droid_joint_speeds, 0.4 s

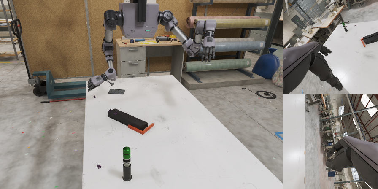R joints -44 2 100 -75 -68 76, 120 -435 132, -29 -64 -71, 70 -65 30, 3, tips 15 33 124, 22 60 125, 5 44 74, -11 40 66, -27 38 59. L joints 26 36 123 55 -103 0, 500 331 460, 0 0 -100, -87 50 0, 96, tips 15 12 123, 26 -105 124, 5 -106 125, -16 -106 122, -40 -102 103. Torso joints 605. Base. Camera 1639 -439 831, -86 25 -45, 27 96 2

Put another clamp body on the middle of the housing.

[-0.01, -0.03, 0.00, -0.02, 0.01, 0.01, 0.96, 0.000, 0.000, 0.000, 0.000, 0.000, 0.000, 0.000, 0.000, 0.000, 0.000, 0.000, 0.000, 0.000, 0.000, 0.000, -0.02, 0.04, 0.01, 0.03, 0.02, 0.01, 0.00, 0.000, 0.000, 0.000, 0.000, 0.000, 0.000, 0.000, 0.000, 0.000, 0.000, 0.000, 0.000, 0.000, 0.000, 0.000, 0.000, -0.019, 0.031, -0.066]
